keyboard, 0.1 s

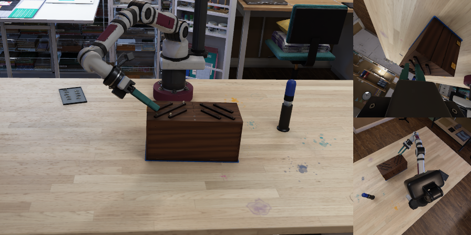R -43 619 1204, 79 61 1, -32 39 86, 16. Camera 808, 2 48 88, 100 -4 0

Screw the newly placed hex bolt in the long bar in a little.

> r1 s1 k3 q5 j3
